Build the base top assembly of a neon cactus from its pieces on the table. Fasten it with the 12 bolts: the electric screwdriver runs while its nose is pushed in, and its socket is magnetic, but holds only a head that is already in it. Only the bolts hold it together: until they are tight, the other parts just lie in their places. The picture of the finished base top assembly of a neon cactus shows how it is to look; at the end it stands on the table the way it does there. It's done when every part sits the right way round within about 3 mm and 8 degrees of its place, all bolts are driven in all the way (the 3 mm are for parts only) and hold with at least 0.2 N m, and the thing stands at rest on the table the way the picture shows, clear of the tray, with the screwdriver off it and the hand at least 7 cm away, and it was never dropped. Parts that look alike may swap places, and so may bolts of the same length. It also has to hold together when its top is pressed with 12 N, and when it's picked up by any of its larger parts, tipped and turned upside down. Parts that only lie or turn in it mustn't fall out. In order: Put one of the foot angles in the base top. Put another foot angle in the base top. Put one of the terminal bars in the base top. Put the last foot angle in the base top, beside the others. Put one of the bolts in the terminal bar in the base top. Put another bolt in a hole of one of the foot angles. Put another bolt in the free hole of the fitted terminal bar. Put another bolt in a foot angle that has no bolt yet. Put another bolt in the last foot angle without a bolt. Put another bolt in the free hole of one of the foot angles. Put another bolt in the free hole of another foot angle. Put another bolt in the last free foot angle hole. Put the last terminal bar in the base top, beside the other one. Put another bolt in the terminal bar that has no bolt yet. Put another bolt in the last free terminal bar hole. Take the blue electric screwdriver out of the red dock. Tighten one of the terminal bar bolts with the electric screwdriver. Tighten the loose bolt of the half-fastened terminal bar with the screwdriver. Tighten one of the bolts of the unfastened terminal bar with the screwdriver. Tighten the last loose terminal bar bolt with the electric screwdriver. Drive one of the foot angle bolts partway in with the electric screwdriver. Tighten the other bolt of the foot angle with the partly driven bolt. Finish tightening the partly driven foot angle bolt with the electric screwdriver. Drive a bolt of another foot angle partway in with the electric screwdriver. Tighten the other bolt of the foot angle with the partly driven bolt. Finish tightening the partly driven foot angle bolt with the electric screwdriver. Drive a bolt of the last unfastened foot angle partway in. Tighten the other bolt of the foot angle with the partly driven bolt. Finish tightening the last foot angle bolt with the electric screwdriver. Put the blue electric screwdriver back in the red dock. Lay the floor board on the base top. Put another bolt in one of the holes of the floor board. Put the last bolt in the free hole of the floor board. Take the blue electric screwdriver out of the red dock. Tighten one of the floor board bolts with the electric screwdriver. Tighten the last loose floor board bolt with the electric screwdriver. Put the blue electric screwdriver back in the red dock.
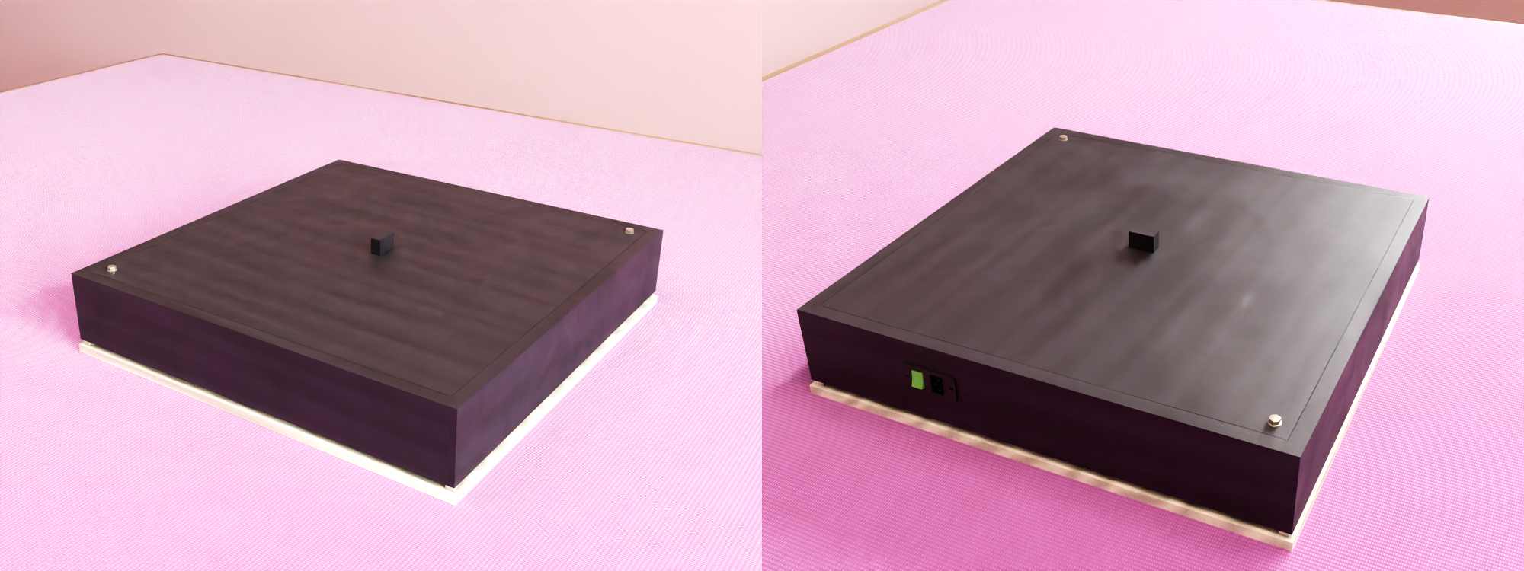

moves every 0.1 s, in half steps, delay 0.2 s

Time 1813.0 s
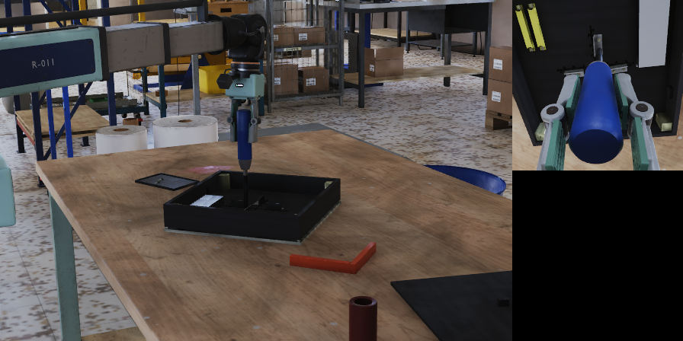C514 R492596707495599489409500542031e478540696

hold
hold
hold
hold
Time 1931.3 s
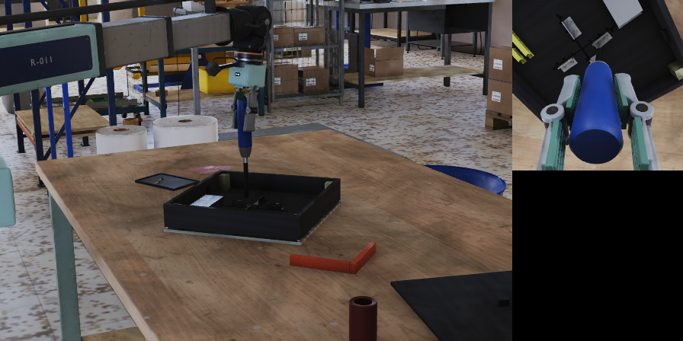C514 R491592721490599492440501580031e481536707

R459498484
R464500486
R474504490
R483508493
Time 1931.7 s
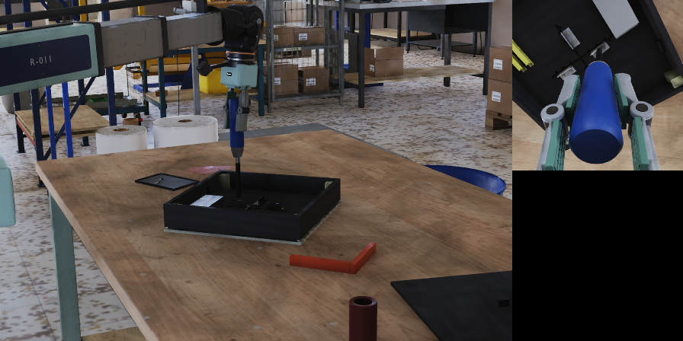C514 R486592719491599492440501580031e476536705

R492512498
R497516498
R498516499
R500514500
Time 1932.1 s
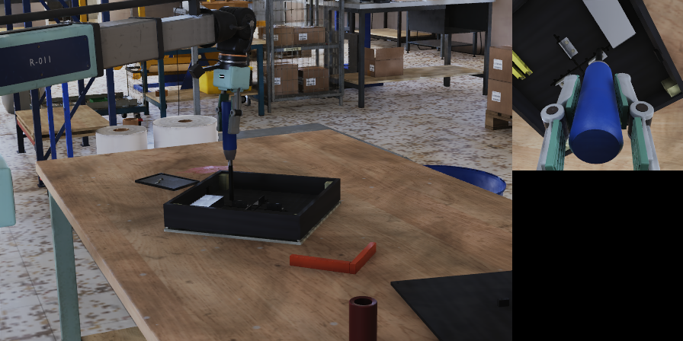C514 R483593718490599492440501580031e473537704

R500510500
R500506500
hold
hold
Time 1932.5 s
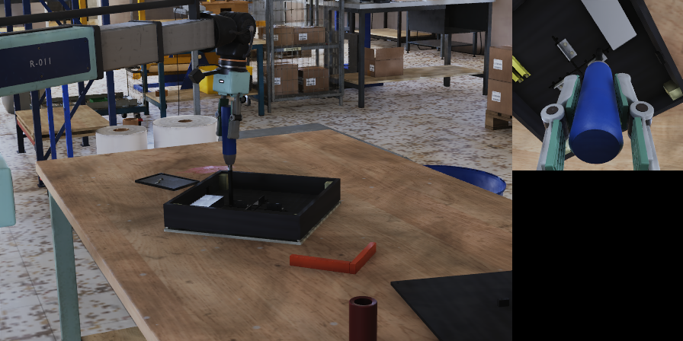C514 R482595718490599492440501580031e473539704

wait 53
R502498501
R501498503
hold
hold
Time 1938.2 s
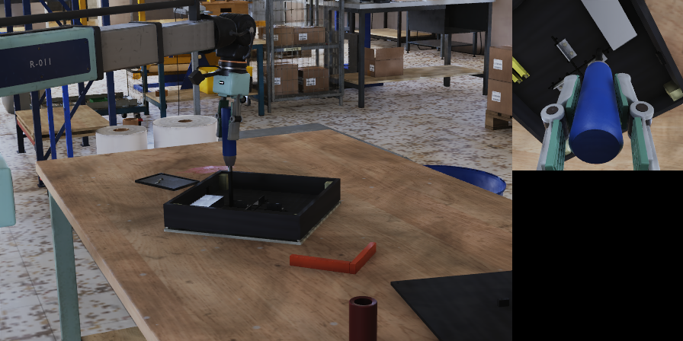C514 R482596718490599492440501580031e473540704

R501498503
hold
R501498503
hold
R501498503
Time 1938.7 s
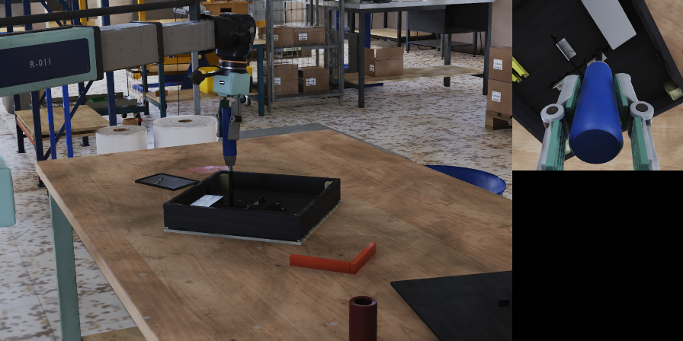C514 R483596718490599492440501580031e473540704

hold
hold
hold
hold
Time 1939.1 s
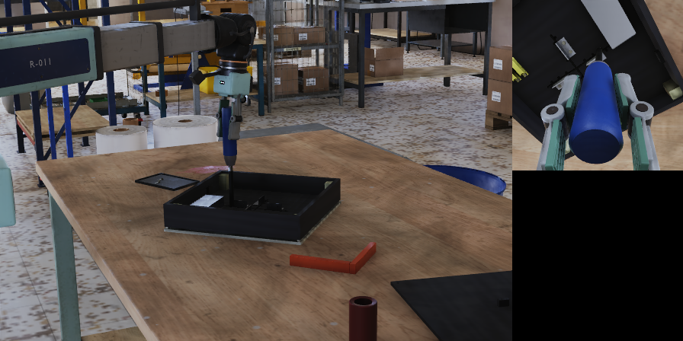C514 R483596719490599492440501580031e473540704

hold
hold
hold
hold
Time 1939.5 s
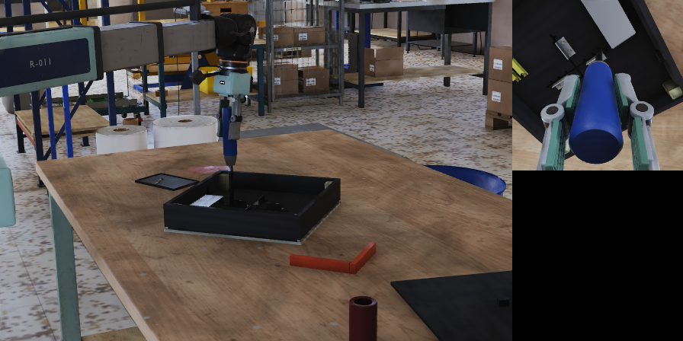C514 R483596719490599492440501580031e473540705

hold
hold
hold
hold
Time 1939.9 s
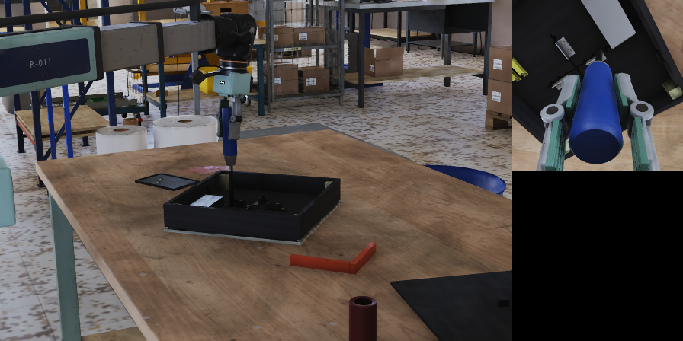C514 R483596719490599492440501580031e473540705

hold
hold
hold
hold
hold
hold
hold
hold
hold
hold
hold
hold
hold
hold
hold
hold
hold
hold
hold
hold
hold
hold
hold
hold
R502498501
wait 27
R499498497
R498496496
R498494496
R499492497
R498488499
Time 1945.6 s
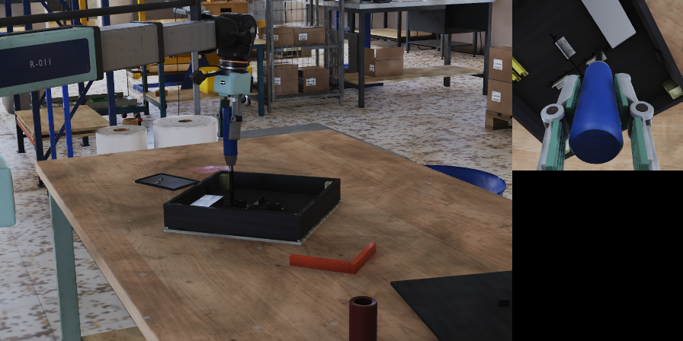C514 R483596719490599492440501580031e473540705

R500484500
R500480500
R501478503
R502480504
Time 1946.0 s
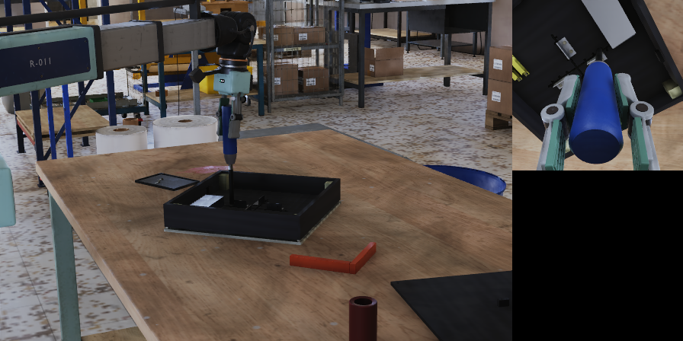C514 R483595718490599492440501580031e473539704

hold
hold
hold
hold
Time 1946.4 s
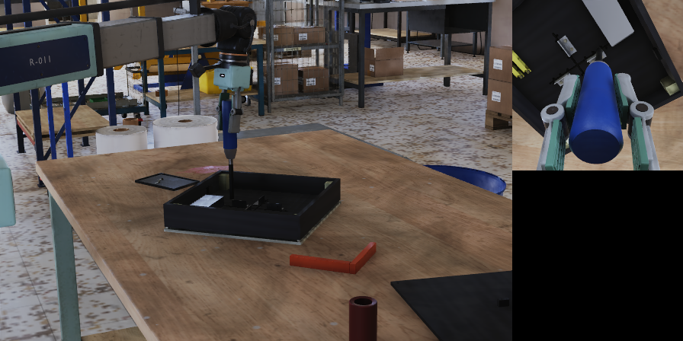C514 R483592719490599492440501580031e473536705

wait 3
R504498505
R508498509
R515498518
R519498523
R519500523
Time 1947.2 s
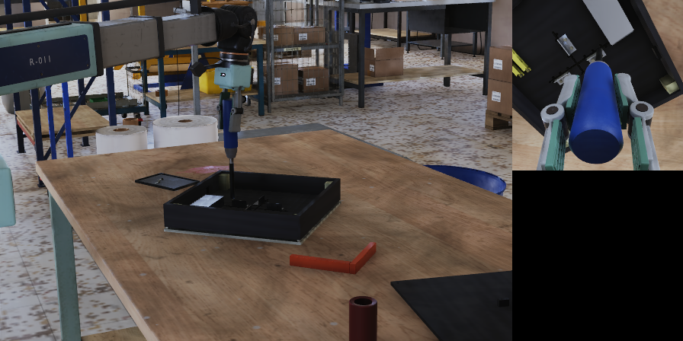C514 R483592719490599492440501580031e474536705

R517504519
R512504511
hold
hold
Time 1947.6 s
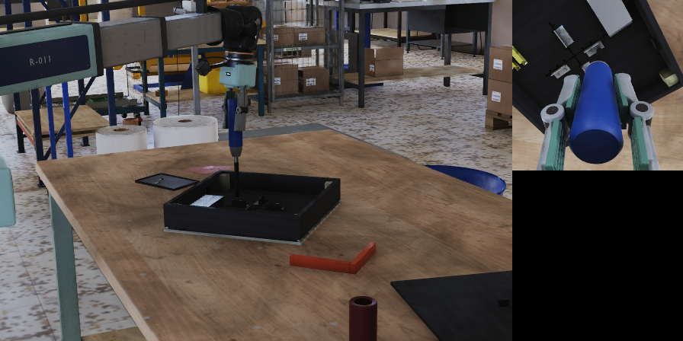C514 R486592723490599491440501580031e476536709

hold
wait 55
R498500499499500502500
R496502495
R496502500496500502500
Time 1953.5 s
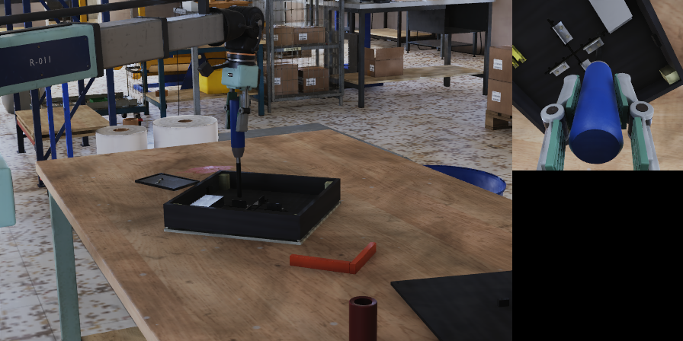C514 R487592723490599492440501580031e477537709

R497502498496500502500
R497502501496500502500
R499504502496500502500
R504504505495500504500
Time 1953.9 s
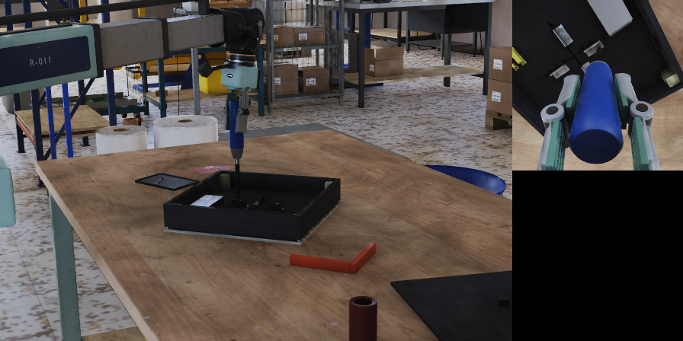C514 R487593723489599490440501580031e477537710

hold
R504500505496500502500
hold
R499498502
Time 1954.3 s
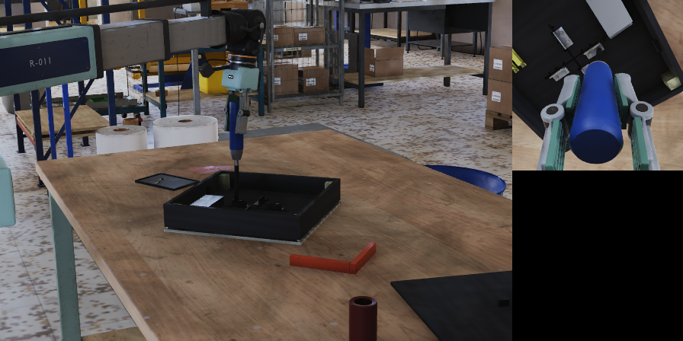C514 R487594723488599488440502580031e479538711

hold
hold
hold
hold
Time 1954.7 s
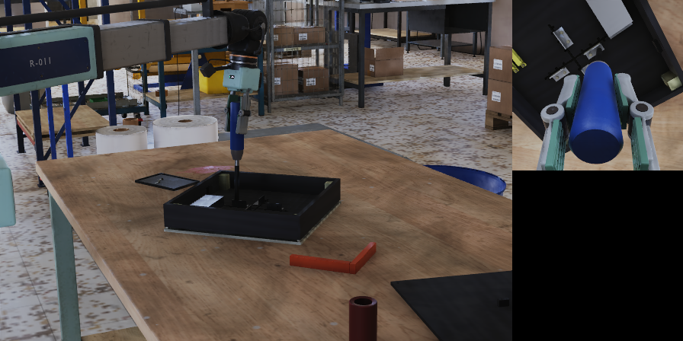C514 R487594724487598487440502580031e479539712

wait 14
R502498497502500501500
hold
hold
hold
hold
hold
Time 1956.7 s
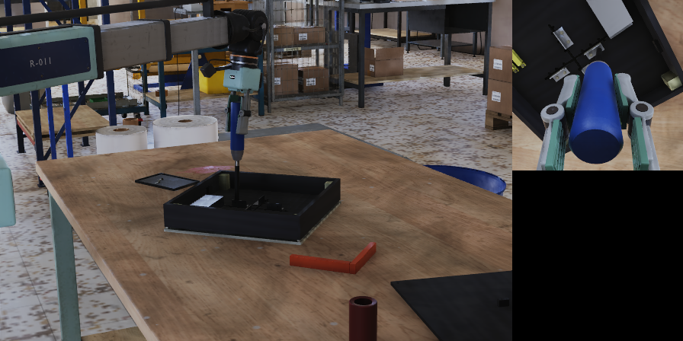C514 R487594724487598488440502580031e479539712

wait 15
R500500500
hold
R500502500
hold
R500502500
hold
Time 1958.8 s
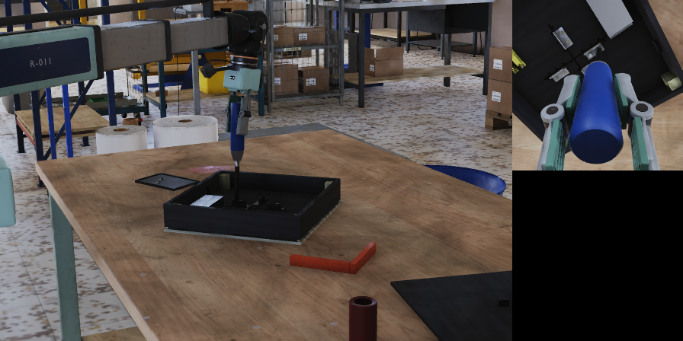C514 R487594724487598488440502580031e479539712

hold
R500500500
hold
hold
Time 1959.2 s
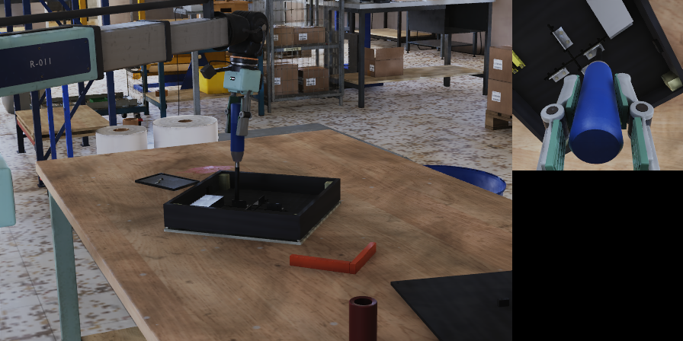C514 R487595724487598488440502580031e479539712

hold
hold
hold
hold
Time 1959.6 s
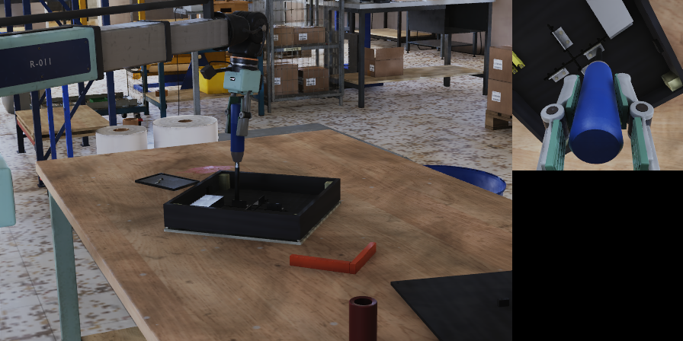C514 R487595724487598488440502580031e479539712

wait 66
R497498498501500498500
R495500497502500497500
R493500492505500496500
hold
R493500492505500496500
hold
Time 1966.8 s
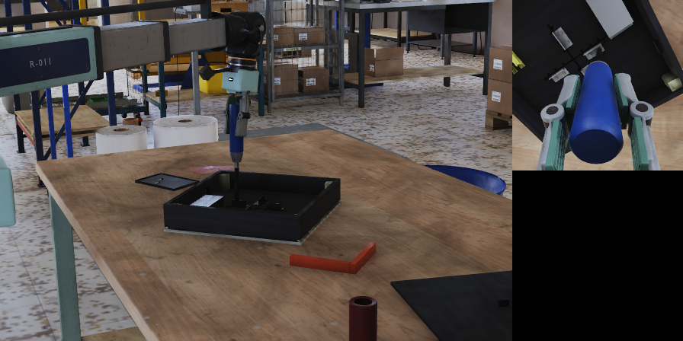C514 R486595723488599489440502580031e478539711

R497500494504500498500
hold
hold
R499498497
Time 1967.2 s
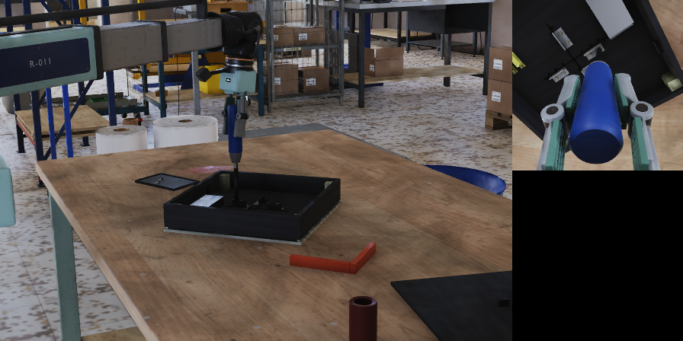C514 R486595722490599491440501580031e476539708

hold
hold
hold
R500498500
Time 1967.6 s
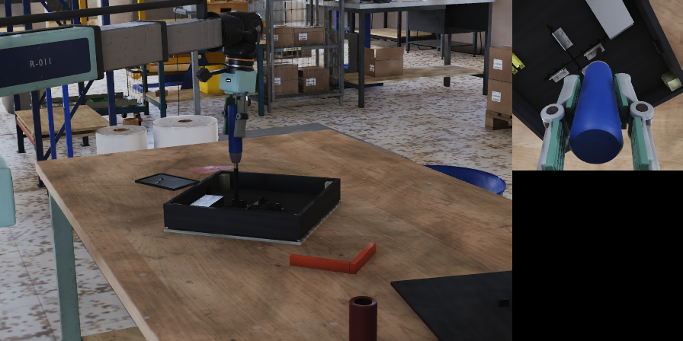C514 R486595722490599492440500580031e476539707

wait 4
R499498502498500499500
hold
hold
hold
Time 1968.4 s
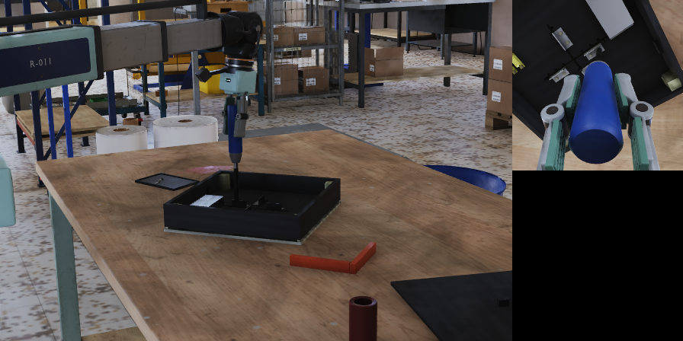C514 R486595722490599492440501580031e476539707

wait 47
R502498501
hold
hold
hold
hold
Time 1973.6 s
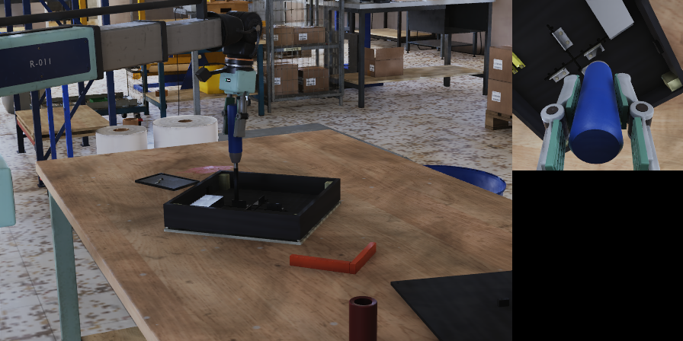C514 R486595722490599491440501580031e476539708

hold
R499498497501500498500
hold
hold
R500500500
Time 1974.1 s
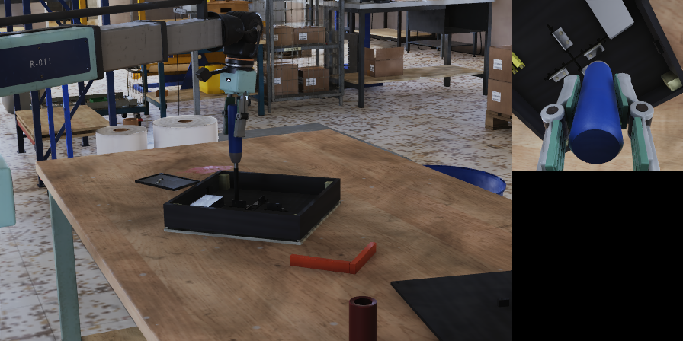C514 R486595722490599491440501580031e476539708

R500502500
R500506500
R500510500
hold
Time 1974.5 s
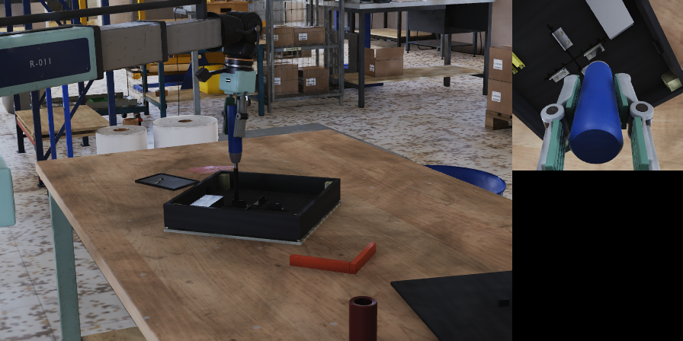C514 R486595722490599492440501580031e476539708

hold
hold
hold
hold
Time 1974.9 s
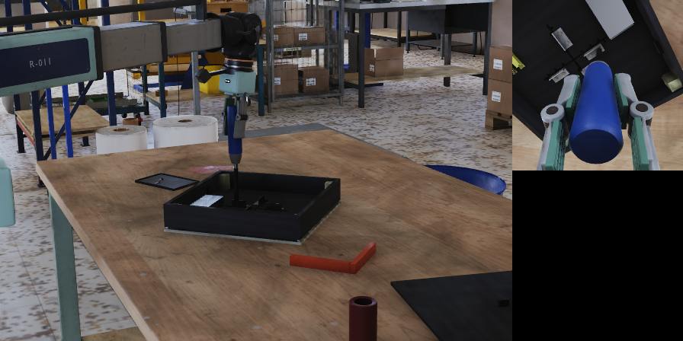C514 R486596722490599492440501580031e476540708

R502508501
hold
hold
hold
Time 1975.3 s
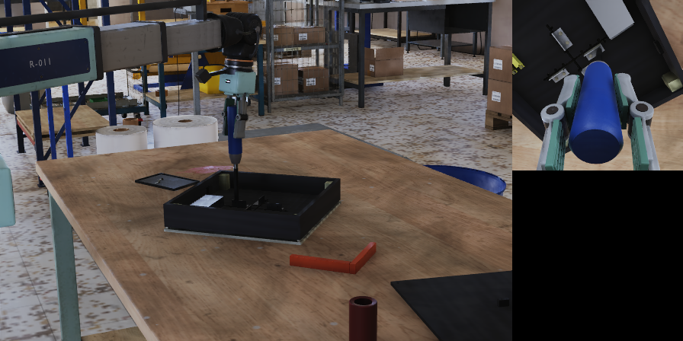C514 R486596722490599492440501580031e476540708

hold
R500508500
hold
hold
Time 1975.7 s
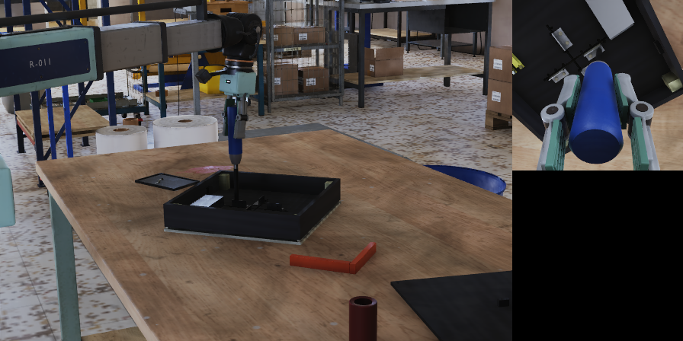C514 R486596722490599491440501580031e476540708

hold
R500508500
hold
hold
